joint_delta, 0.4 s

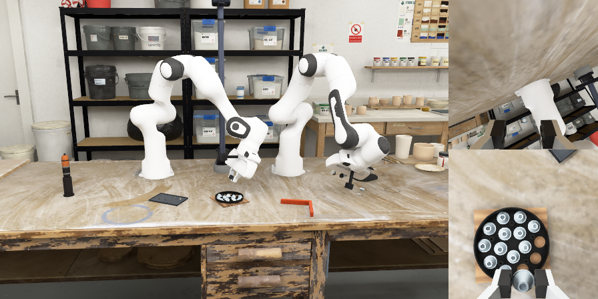R joints 40 28 13 116 -32 61 -38, 425 23 99, 11 -47 -88, -93 -37 8, 22. L joints -23 25 -2 123 4 82 -28, 410 506 101, -67 -37 -64, 14 -91 38, 34. Camera 2013 -113 618, -97 6 -24, 6 100 0

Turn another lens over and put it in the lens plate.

R592532471515300510554495 L498504430516377411561500
